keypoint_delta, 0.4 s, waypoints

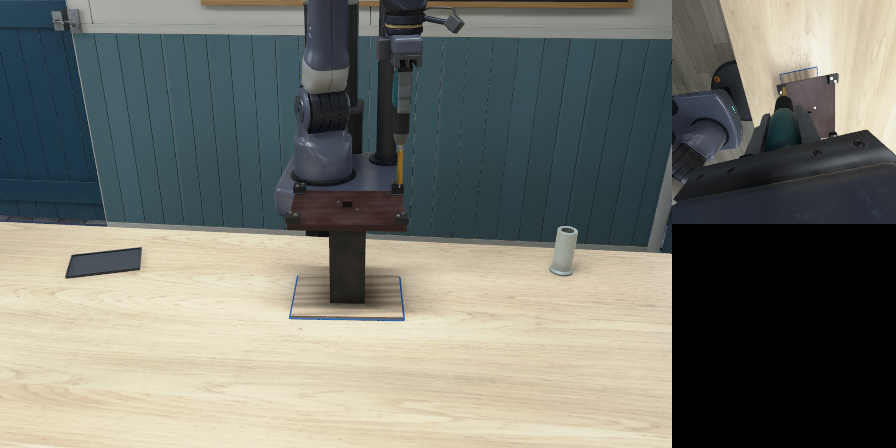R 114 282 1088, 1 100 0, 6 0 -100, 34. Base. Camera 649, 0 43 90, 100 1 0

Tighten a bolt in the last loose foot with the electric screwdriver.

R500504501502501466498501534 B500500500
